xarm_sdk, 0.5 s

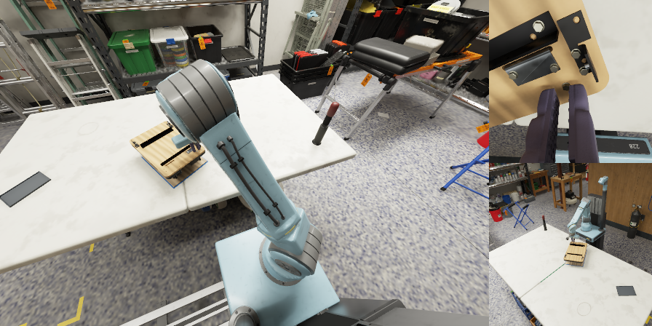R 535 186 117, 0 0 -100, 31 -95 0, 10. Base. Camera 11 159 620, 59 -21 -78, -34 -94 0
arm.set_servo_cartesian([534.7, 185.9, 117.5, 179.8, -0.2, 18.1])
arm.set_gripper_position(118)
base.move(0.0, 0.0, 0.0)

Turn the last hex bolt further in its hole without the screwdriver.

arm.set_servo_cartesian([535.9, 187.2, 118.5, 180.4, -0.1, 46.5])
base.move(-0.1, 0.2, 0.0)
